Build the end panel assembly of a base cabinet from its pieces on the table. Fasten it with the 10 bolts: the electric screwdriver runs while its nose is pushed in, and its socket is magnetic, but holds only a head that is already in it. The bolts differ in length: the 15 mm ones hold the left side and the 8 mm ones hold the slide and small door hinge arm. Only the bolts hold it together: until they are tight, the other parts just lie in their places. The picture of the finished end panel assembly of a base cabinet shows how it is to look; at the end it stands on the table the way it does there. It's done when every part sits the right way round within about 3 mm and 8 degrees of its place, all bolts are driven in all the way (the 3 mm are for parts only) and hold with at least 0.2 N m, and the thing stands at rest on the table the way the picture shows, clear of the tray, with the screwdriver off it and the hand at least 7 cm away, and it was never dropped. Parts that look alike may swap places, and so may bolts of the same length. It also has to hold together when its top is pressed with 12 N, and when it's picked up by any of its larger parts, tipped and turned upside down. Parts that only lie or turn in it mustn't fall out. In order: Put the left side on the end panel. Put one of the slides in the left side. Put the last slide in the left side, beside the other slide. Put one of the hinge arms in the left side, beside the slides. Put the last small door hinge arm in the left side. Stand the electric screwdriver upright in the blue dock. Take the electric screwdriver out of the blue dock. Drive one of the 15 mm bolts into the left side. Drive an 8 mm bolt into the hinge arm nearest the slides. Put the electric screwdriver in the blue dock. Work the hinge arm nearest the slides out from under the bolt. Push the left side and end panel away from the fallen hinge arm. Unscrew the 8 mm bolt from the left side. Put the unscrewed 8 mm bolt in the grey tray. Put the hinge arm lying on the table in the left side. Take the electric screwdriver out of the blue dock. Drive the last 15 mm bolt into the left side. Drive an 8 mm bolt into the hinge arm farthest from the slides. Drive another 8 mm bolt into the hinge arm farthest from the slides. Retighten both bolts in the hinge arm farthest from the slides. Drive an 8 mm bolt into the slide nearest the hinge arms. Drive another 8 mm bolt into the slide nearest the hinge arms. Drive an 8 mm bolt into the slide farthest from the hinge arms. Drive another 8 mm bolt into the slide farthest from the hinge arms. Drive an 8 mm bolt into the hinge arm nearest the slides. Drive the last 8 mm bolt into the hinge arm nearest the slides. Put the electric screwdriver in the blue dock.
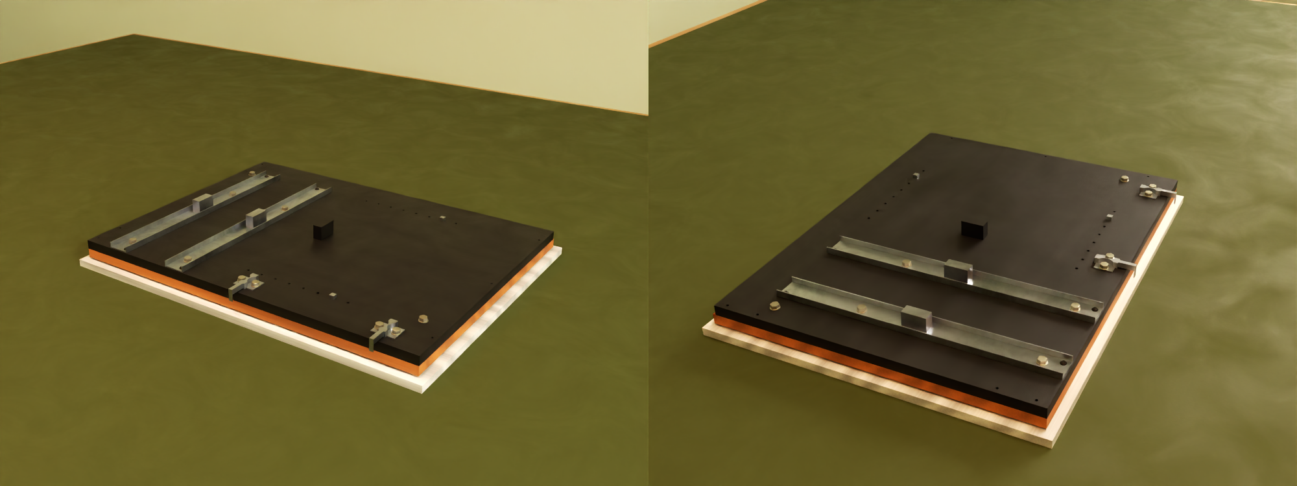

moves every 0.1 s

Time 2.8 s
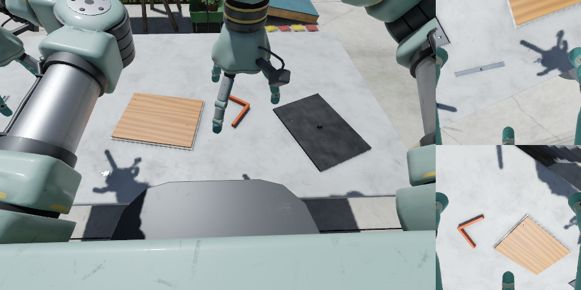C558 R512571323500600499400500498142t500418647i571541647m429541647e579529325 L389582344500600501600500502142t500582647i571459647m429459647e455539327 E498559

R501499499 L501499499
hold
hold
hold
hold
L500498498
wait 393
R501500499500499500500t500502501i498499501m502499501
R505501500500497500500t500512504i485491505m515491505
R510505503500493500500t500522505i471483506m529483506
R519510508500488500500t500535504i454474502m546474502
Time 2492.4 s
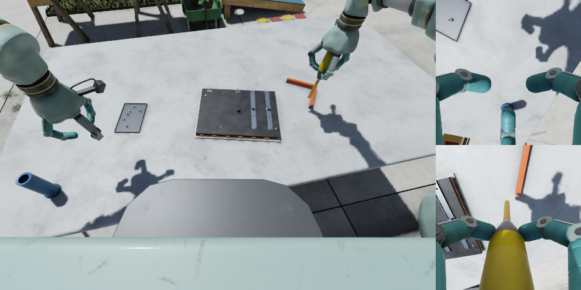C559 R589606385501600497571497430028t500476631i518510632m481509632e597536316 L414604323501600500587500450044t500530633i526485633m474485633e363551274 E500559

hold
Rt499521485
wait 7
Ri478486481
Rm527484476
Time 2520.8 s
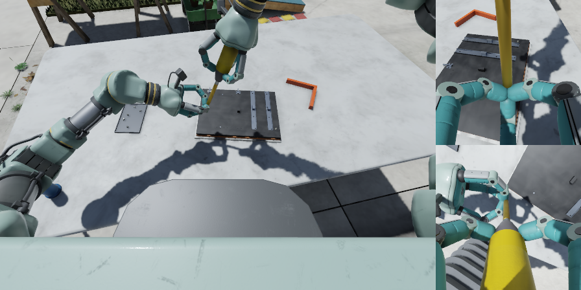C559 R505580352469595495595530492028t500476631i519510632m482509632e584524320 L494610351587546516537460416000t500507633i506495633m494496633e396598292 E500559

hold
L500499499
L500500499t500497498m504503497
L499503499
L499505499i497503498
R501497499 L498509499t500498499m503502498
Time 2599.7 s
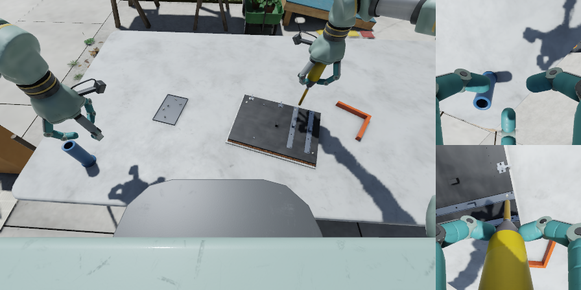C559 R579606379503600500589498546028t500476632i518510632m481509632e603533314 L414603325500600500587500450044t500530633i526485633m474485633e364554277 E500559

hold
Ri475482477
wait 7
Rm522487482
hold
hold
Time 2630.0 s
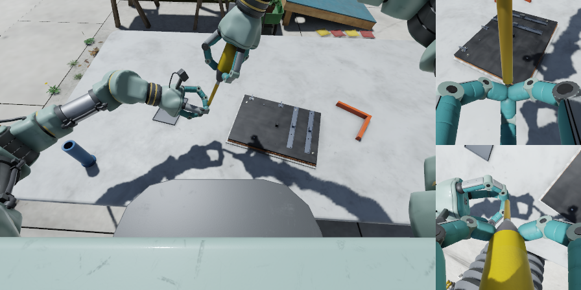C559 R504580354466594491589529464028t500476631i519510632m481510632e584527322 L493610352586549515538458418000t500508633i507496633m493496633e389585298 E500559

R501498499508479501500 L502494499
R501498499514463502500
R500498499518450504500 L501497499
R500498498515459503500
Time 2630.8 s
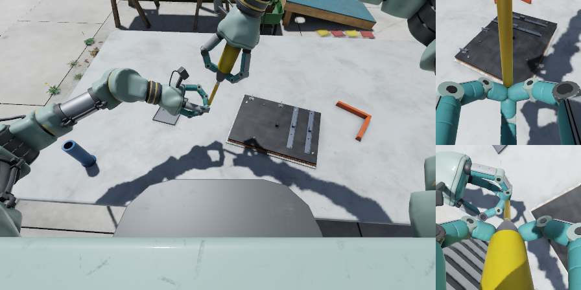C559 R504580354467594492594533508028t500476631i519510632m481510632e583527322 L493609352586549515538458417000t500507633i507496633m493496633e389584298 E500559

R500498498477562496500
R501498498476566496500 L501497499
R501498499476566495500
R501498499480555496500
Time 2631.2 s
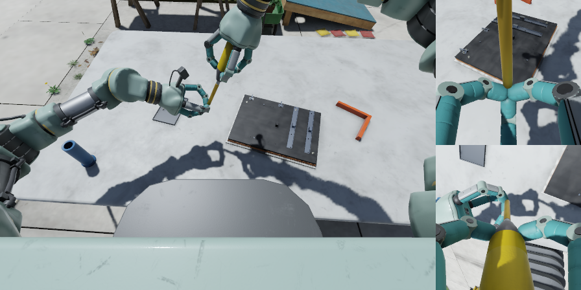C559 R504580354466594491575521437028t500476631i519510632m481510632e584528322 L493609353586549515538458417000t500507633i507496633m493496633e389584299 E500559

R501498499486537497500 L501498498
R501498499495513499500
R501498499503491500500
R500498499509476502500
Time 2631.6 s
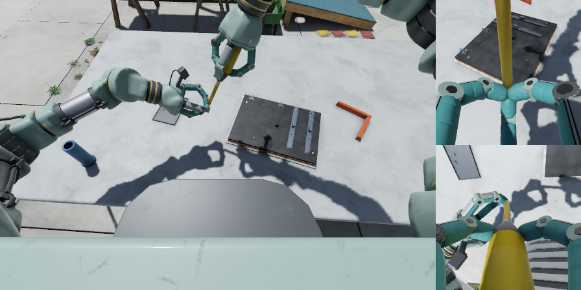C559 R504580355465593491554512417028t500476631i519510632m481510632e584528322 L493609352586549515538458417000t500507633i507496633m493496633e389584299 E500559

R500498498512468502500 L501498499
R500498498513465503500
R500498498514464503500
R501498498514464503500
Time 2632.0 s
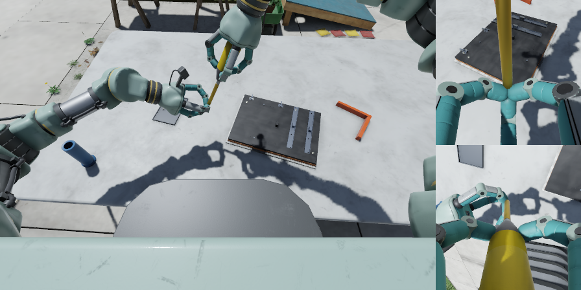C559 R503580355466594491579523443028t500476631i519510632m481510632e583528322 L493609352586549515538458417000t500507633i507496633m493496633e389584299 E500559

R501498498514464503500i475483478
R501498498512467502500
R501498498510472502500 L501498498
R500498498507480501500t501522484i475482477
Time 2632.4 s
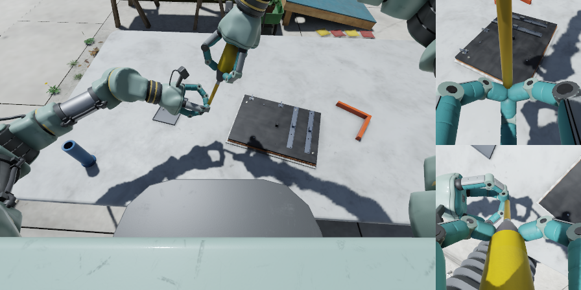C559 R504580354467594491593531478028t500476631i519510632m481510632e583527322 L493609352586549515538458417000t500507632i507496633m493496633e389584299 E500559

R501498498504488501500
Rt501521485
hold
hold
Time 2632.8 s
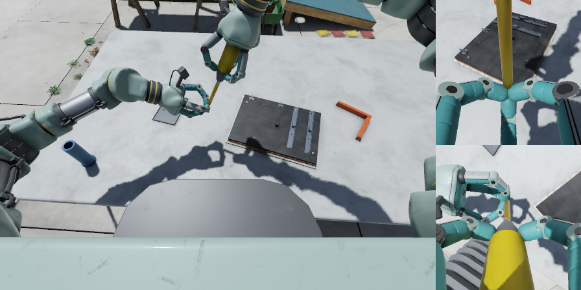C559 R504580354467594491594532488028t500476631i519510632m481510632e583527322 L493609352586549515538458417000t500507633i507496633m493496633e389584299 E500559

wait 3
Rm521487483
hold
L500500499t500496498
L499502499t500497498i496503497m505502497
L499504499i496503498m504502498
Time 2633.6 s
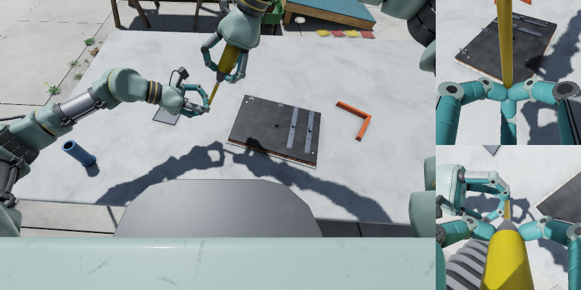C559 R504580354467594491594532488028t500476631i519510632m481510632e583527322 L493609352586549515538458417000t500507633i507496633m493496633e389584299 E500559

R500498499 L498507498t500497499i497502498
L497510498
L497511498t500498499m503502498
L497511498m503502498
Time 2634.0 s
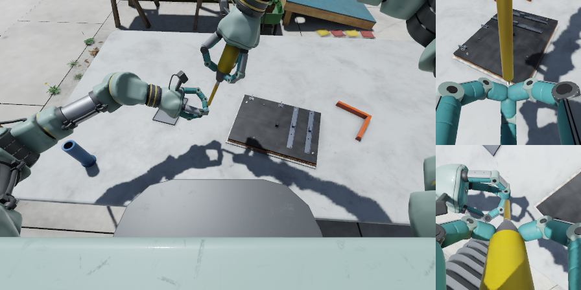C559 R503580354467594491594532488028t500476631i519510632m481510632e583527322 L492612352586549515538458417000t500507633i507496633m493496633e388586297 E500559

Rt501521485 L497508498
Rt501521485 L498505498
Rt501521485
Rt501521485
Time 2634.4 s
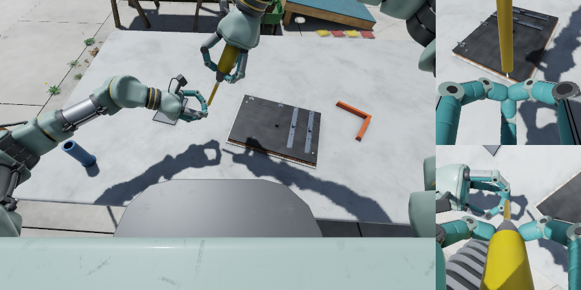C559 R503580354467594491594532488028t500476631i519510632m481510632e583527322 L491614352586549515538458417000t500507633i507496633m493496633e388587296 E500559

Rt501521485
Rt501521485
Rt501521485
Rt501521485
Rt501521485 Li498502498
Rt501521485
Rt501521485
Rt501521485
Rt501521485
Rt501521485
Rt501521485
Rt501521485
Rt501521485
Rt501521485
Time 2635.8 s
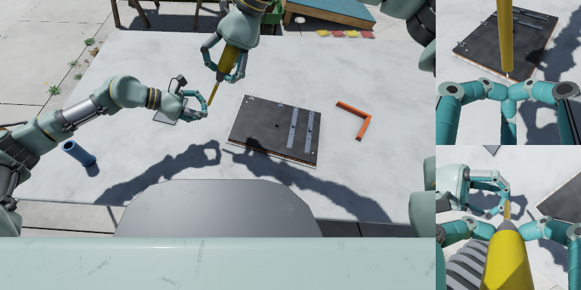C559 R503580354467594491594532488028t500476631i519510632m481510632e583527322 L491614352586549515538458417000t500507633i507496633m493496633e388587296 E500559

Rt501521485
Rt501521485
R501498498t501521485
Rt501521485
Rt501521485
Rt501521485
Rt501521485
Rt501521485
Rt501521485
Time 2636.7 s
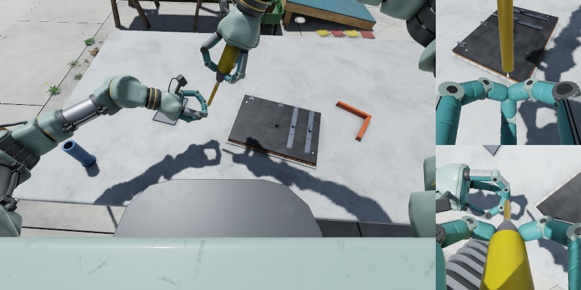C559 R503580354467594491594532488028t500476631i519510632m481510632e583527322 L491614352586549515538458417000t500507633i507496633m493496633e388587296 E500559

Rt501521485
Rt501521485
Rt501521485
Rt501521485
Rt501521485
Rt501521485
Rt501521485
Rt501521485
Rt501521485 L500498499t500495497i494504495m507504495
Rt501521485 L498498499t500488491i485509487m516509486
Rt501521485 L493497498t500486489i483510484m518510483
Rt501521485i475483476 L486495497t500482484i477513475m524514474
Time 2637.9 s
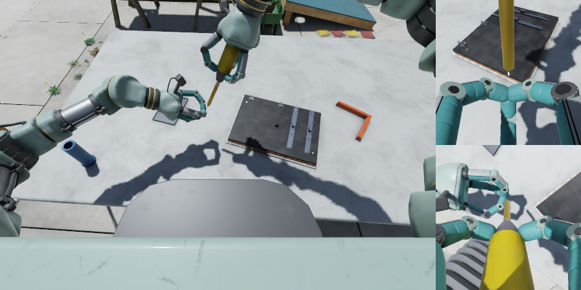C559 R503580354467594491594532488028t500476631i519510632m481510632e583527322 L491614352586549515538458417000t500506632i506497632m494497633e388587296 E500559

R504499498t501521485 L479493496499499500500i477513474m524514473
R510500498501498499500t501521485 L472493498497498502500t500489490i484509484m517510483
R519503497502496497500t501521485 L467494502493495505500t500500497i497502496m504502495
R529507497503493496500t501521485 L464497508487492510500t500510501i508495501m493496500
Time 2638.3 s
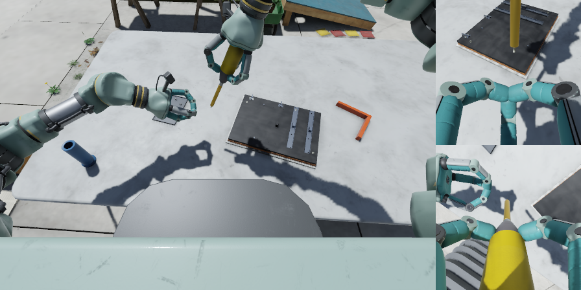C559 R507581354469595491595531491028t500476631i519510632m481510632e585527321 L482612352584552515541456420000t500507631i506498631m494497632e383584293 E500559

R540511497504491494500t501521485 L464502514482488514500t500506501i505496501m495497501
R550514496505489493500t501521485 L465507521476483519500t500511502i510493502m490494501
R558517495505487492500 L467510526473479522500t500505501i505497501m495497501
R563517494505486491500 L467511530472475525500t500509500i509495500m491495500
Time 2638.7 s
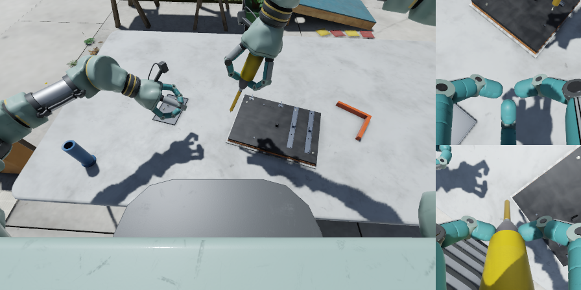C559 R521586353476597493597524503028t500476631i519510632m481510632e593527318 L471616358570570513562449441017t500517633i514492633m486492633e382576297 E500559

R565518494505485490500t501521485 L468512532473472527500t500504500i504498500m496498500
R566517493505485490500 L467513533474470528500t500508500i508496500m493495500
R567517493505485490500 L466514534477468528500t500504500i503498500m497498500
R567518493504485490500t501521485 L466515534479466529500t500508500i507496500m493496500
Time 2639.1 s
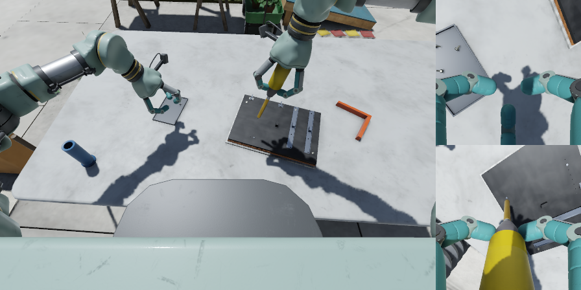C559 R539591352486599495597515517028t500476631i519510632m481510632e603527312 L461620367548587510586456472031t500524633i520488632m480488632e389566306 E500559

R565519492504485490500t501521485 L467515533482466529500t500503500i503498500m497498500
R561520493503486490500t501521485 L469517531485466528500t500505500i505497500m495497500
R555521494503487491500t501521485 L472519528488469526500
R546522495502489493500t501521485i475482476 L476524523492474522500
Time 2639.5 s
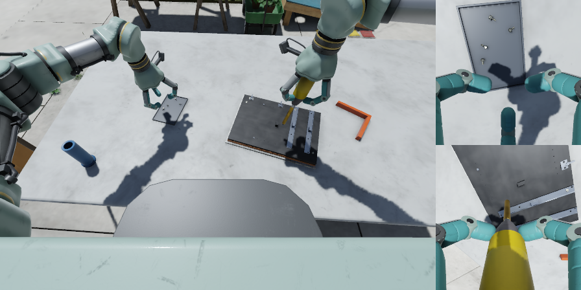C559 R558598350496600497595505532028t500476631i518510632m481510632e613528305 L450626377518598504598481511041t500529633i525486632m475486633e401560316 E500559

R535521496502491494500t501521485 L481527518494479518500
R523520497t501521485 L486529511497486513500
R513517497501496497500t501521485 L491527506498491508500
R506512498t501521485 L494523501
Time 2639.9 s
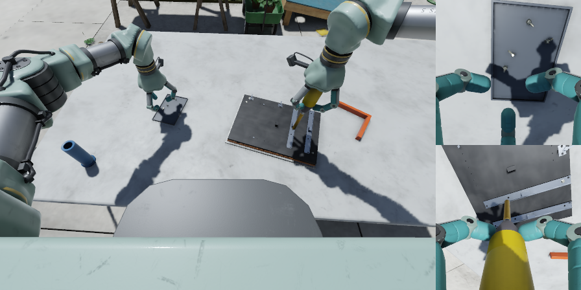C559 R567605349501600499592500540028t500476631i519510632m481510632e616530302 L445635382502600500595498530043t500530633i526485633m474485633e410562321 E500559

R502508498t501521485 L497516500500498502500
Rt501521485 L498509499
Rt501521485
Rt501521485
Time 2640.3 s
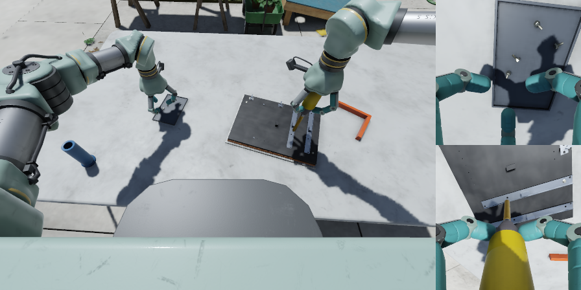C559 R568607349502600499591499541028t500476631i519510632m481510632e617532302 L444639382500600500595500532044t500530633i526485633m474485633e412564321 E500559

Rt501521485 L500499498
Rt501521485
Rt501521485
Rt501521485
Rt501521485
Rt501521485
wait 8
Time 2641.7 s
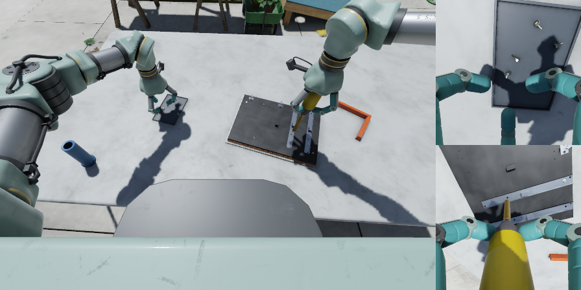C559 R568608349502600499591499541028t500476631i519510632m481510632e617532302 L444639382500600500595500531044t500530633i526485633m474485633e412564321 E500559

hold
hold
hold
hold
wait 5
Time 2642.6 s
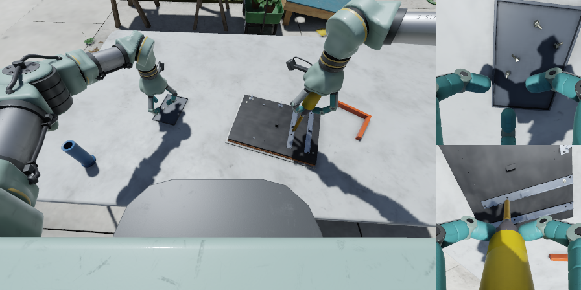C559 R568608349502600499591499541028t500476631i519510632m481510632e617532302 L444639382500600500595500531044t500530633i526485633m474485633e412564321 E500559

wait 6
Rm522488483
hold
hold
hold
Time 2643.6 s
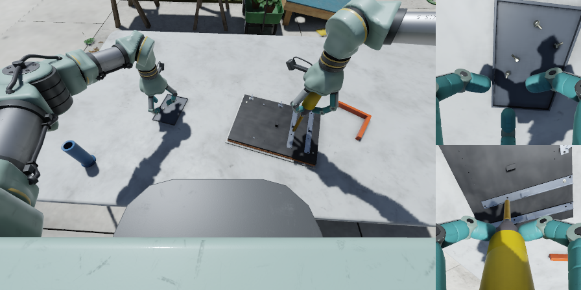C559 R568608349502600499591499541028t500476631i519510632m481510632e617532302 L444639382500600500595500531044t500530633i526485633m474485633e412564321 E500559

hold
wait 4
R499499499
R499502499
R499504499
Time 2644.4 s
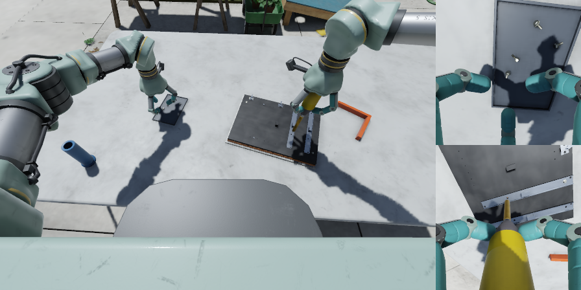C559 R568608349502600499591499541028t500476631i519510632m481510632e617532302 L444639382500600500595500531044t500530633i526485633m474485633e412564321 E500559

R499505499
R500506499501500500500
R500505499
R500505498
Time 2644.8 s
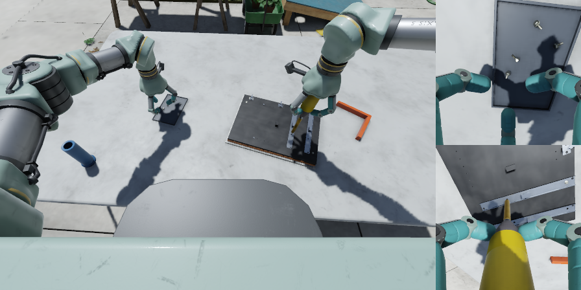C559 R568610349502600499591499541028t500476631i519510632m481510632e617533302 L444639382500600500595500531044t500530633i526485633m474485633e412564321 E500559

R500504498
R499503498
R499502498
hold
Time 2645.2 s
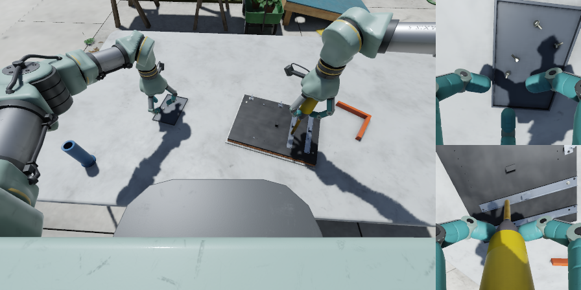C559 R568612349502600499591499541028t500476631i519510632m481510632e617534303 L444639382500600500595500531044t500530633i526485633m474485633e412564321 E500559

R499499499
hold
R499498499
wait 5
Rt501521485
Rt501521485
Rt501521485
Rt501521485
Rt501521485
Rt501521485
Rt501521485
Rt501521485
Rt501521485
Rt501521485
Rt501521485
Rt501521485
Rt501521485
Rt501521485
Rt501521485
Rt501521485
Rt501521485
R500501499t501521485
R500503499t501521485
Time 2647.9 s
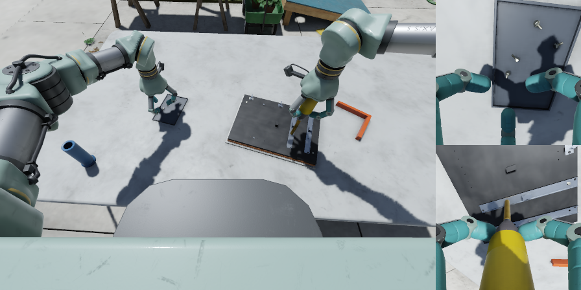C559 R568613349502600500591499541028t500476631i519510632m481510632e617535303 L444639382500600500595500531044t500530633i526485633m474485633e412564321 E500559

R500506499t501521485
R500508498t501521486
R500507499t501521486
R500504499t501521486
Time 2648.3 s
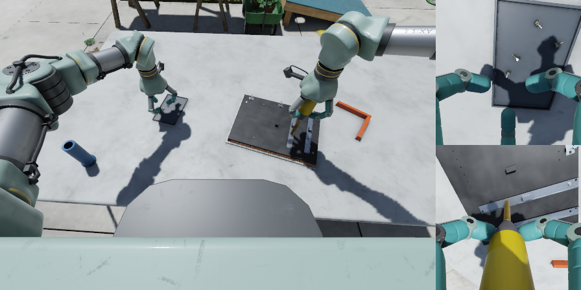C559 R568614349502600500591499541028t500476631i519510632m481510632e617536303 L444639382500600500595500531044t500530633i526485633m474485633e412564321 E500559

Rt501521486
R500503498
R500504498
R500505497t501520486
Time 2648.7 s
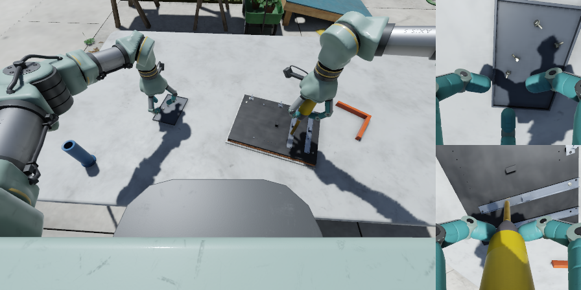C559 R568614350502600500591499541028t500476631i518510632m481510632e617536303 L444639382500600500595500531044t500530633i526485633m474485633e412564321 E500559

hold
R501504498t501521486
Rt501521486i476482477
R501504499t501521486
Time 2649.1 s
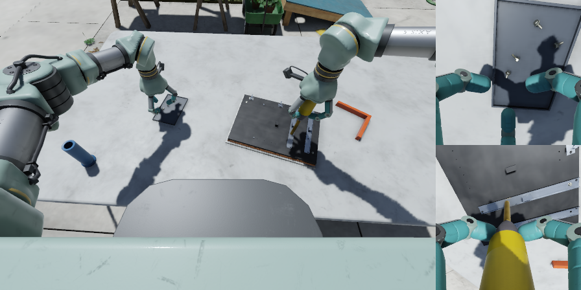C559 R568614350502600500591498541028t500476631i519510631m481510632e617536303 L444639382500600500595500531044t500530633i526485633m474485633e412564321 E500559

R501505500t501520487i475482477
R500505500
R499505499i475482476
R499504498
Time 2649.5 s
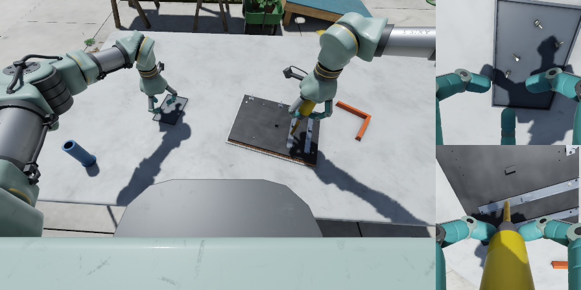C559 R568614350502600500591499541028t500476631i518510631m481510632e617536304 L444639382500600500595500531044t500530633i526485633m474485633e412564322 E500559

R500504497
Rt501521486i475482477m521487484
R501505498t501521486
Ri476483477
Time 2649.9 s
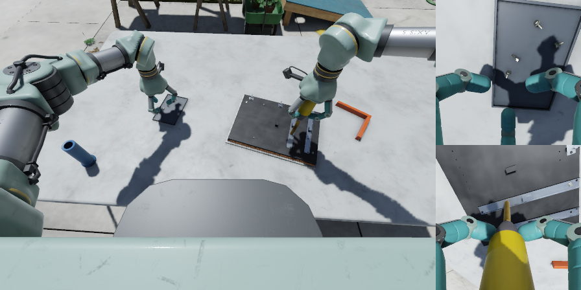C559 R568615350502600500591498541028t500476631i518510631m481510632e617536304 L444639382500600500595500531044t500530633i526485633m474485633e412564321 E500559

Rt501520487
Rt501520487i475482477
Rt501520487
hold
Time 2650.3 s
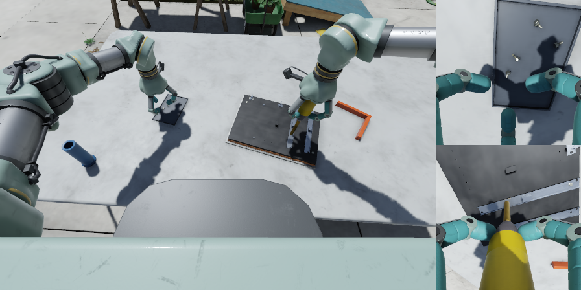C559 R568615350502600500591498541028t500476631i518510631m481510632e617536304 L444639382500600500595500531044t500530633i526485633m474485633e412564322 E500559

Rt501520487
Rt501520487
Rt501520487
R500505498t501520487
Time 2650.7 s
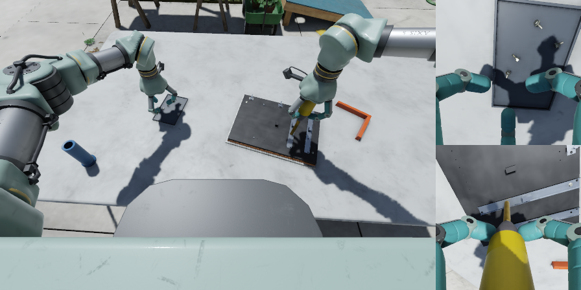C559 R568615350502600500591499541028t500476631i518510631m481510632e617536304 L444639382500600500595500531044t500530633i526485633m474485633e412564321 E500559

Rt501520487
Rt501520487
hold
Rt501520487
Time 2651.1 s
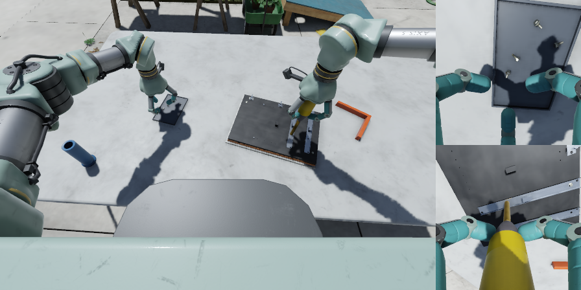C559 R568615350502600500591498541028t500476631i520508631m482512631e617536304 L444639382500600500595500531044t500530633i526485633m474485633e412564322 E500559

Rt501521485i475485478
Rt501521486i473487478m518484484
Rt501521486
Rt501521486m519484484
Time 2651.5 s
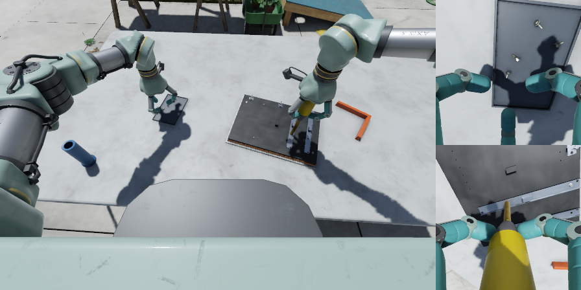C559 R568615350502600500591499541028t500476631i520508631m483512631e617536304 L444639383500600500595500531044t500530633i526485633m474485633e412564322 E500559

R501505498t501521486i473486477
Rt501521486
Rt501521486m519484484
Rt501521486
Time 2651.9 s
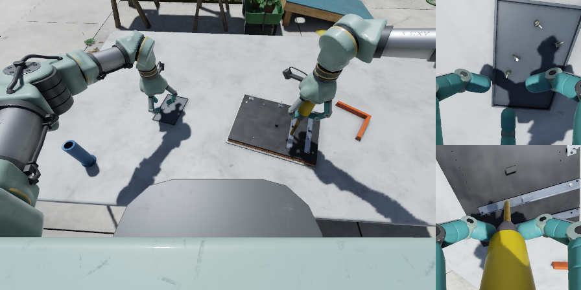C559 R568615350502600500591499541028t500476631i520508631m483512631e617536304 L444639382500600500595500531044t500530633i526485633m474485633e412564322 E500559

Rt501521486m519483484
Rt501521486i473486477
Rt501521486
Rt501520487m519483484
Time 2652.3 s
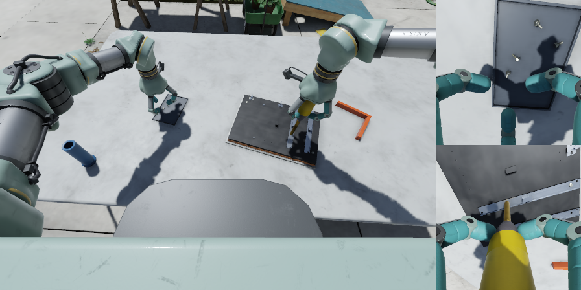C559 R568615350502600500591499541028t500476631i520508631m482511631e617536304 L444639383500600500595500531044t500530633i526485633m474485633e412564322 E500559

Rt501520487i473486477e501517501
Rt501521487
R501504498t501521486i472486476
R501490498t501521486
